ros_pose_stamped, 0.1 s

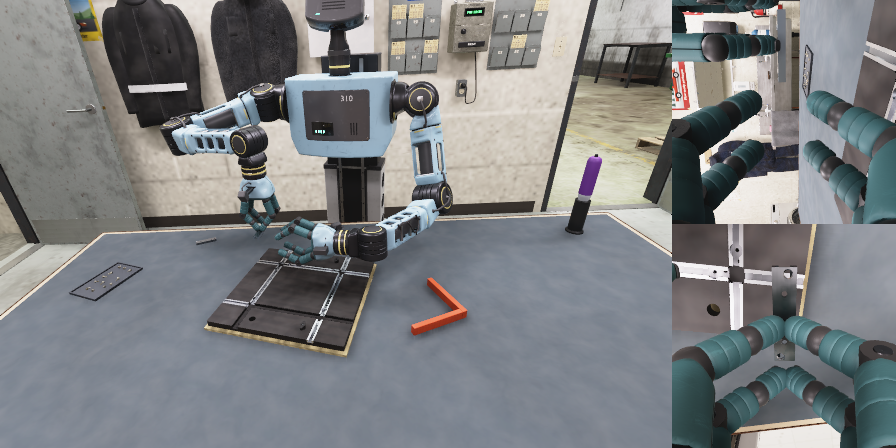R 384 -144 126, 0 0 -100, 9 -100 0, 0, tips 19 -6 129, 19 7 128, -19 7 128, -19 -4 128. L 442 -57 115, 0 -100 -8, 0 8 -100, 26, tips 19 21 131, 19 -21 131, -19 -21 131, -19 21 131. Base. Camera 1133 282 548, -85 -25 -46, -26 96 -5
right_pose: {position: {x: 0.3835, y: -0.1436, z: 0.1257}, orientation: {x: 0.999, y: 0.044, z: 0.000, w: 0.001}}
right_gripper: {position: 0.0000}
right_thumb: {thumb_x: 0.0189, thumb_y: -0.0064, thumb_z: 0.1286}
right_index: {index_x: 0.0186, index_y: 0.0075, index_z: 0.1282}
right_middle: {middle_x: -0.0186, middle_y: 0.0067, middle_z: 0.1282}
right_ring: {ring_x: -0.0186, ring_y: -0.0043, ring_z: 0.1278}
left_pose: {position: {x: 0.4423, y: -0.0571, z: 0.1154}, orientation: {x: -0.001, y: -0.734, z: 0.679, w: 0.001}}
left_gripper: {position: 0.0263}
left_thumb: {thumb_x: 0.0186, thumb_y: 0.0213, thumb_z: 0.1309}
left_index: {index_x: 0.0186, index_y: -0.0211, index_z: 0.1310}
left_middle: {middle_x: -0.0186, middle_y: -0.0212, middle_z: 0.1309}
left_ring: {ring_x: -0.0186, ring_y: 0.0212, ring_z: 0.1309}
base: {forward: 0.0000, left: 0.0000, turn_left: 0.000}

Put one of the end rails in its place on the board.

right_pose: {position: {x: 0.3811, y: -0.1310, z: 0.1292}, orientation: {x: 1.000, y: 0.004, z: -0.002, w: -0.003}}
right_thumb: {thumb_x: 0.0189, thumb_y: 0.0025, thumb_z: 0.1244}
right_index: {index_x: 0.0186, index_y: -0.0064, index_z: 0.1212}
right_middle: {middle_x: -0.0186, middle_y: -0.0069, middle_z: 0.1212}
right_ring: {ring_x: -0.0186, ring_y: 0.0087, ring_z: 0.1208}
left_pose: {position: {x: 0.4422, y: -0.0772, z: 0.1155}, orientation: {x: 0.000, y: -0.710, z: 0.704, w: 0.003}}
left_index: {index_x: 0.0186, index_y: -0.0212, index_z: 0.1309}
left_middle: {middle_x: -0.0186, middle_y: -0.0213, middle_z: 0.1309}
left_ring: {ring_x: -0.0186, ring_y: 0.0213, ring_z: 0.1308}
base: {forward: 0.0000, left: -0.0001, turn_left: 0.000}
